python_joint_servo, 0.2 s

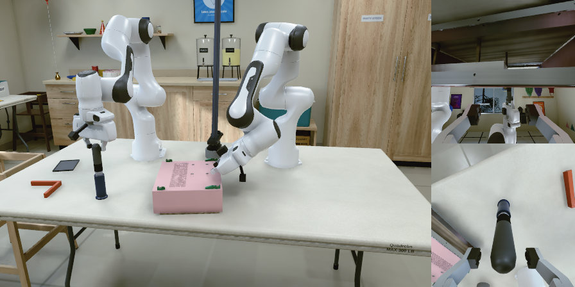R joints -12 1 11 136 0 43 19, 559 -365 216, 0 1 -100, -34 -94 -1, 60. L joints 4 17 16 137 88 45 34, 501 92 132, 2 -82 -58, 100 2 0, 60. Camera 1748 316 617, -94 -17 -29, -17 99 -1
right.servo_j([-0.210, 0.019, 0.198, 2.375, 0.001, 0.747, 0.333])
right.gripper.move(0.060)
left.servo_j([0.067, 0.289, 0.288, 2.393, 1.538, 0.791, 0.592])
left.gripper.move(0.060)

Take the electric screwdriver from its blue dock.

right.servo_j([-0.209, 0.046, 0.196, 2.386, -0.007, 0.709, 0.339])
